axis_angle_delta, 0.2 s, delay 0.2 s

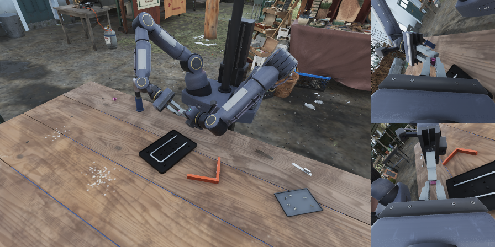R 426 -73 917, 0 92 -40, 86 -21 -47, 15. L 434 -52 923, -38 -87 -30, -35 44 -82, 12. Base. Camera 1104 316 1474, -69 -36 -63, -48 88 2

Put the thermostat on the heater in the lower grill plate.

right position: 0.0 0.0 0.0; rotation: 0.46 -0.83 -0.30 0.1; gripper: 2.7
left position: 0.0 0.0 0.0; rotation: -0.09 -0.99 0.07 0.2; gripper: 0.0
base: 0.0 0.0 0.0
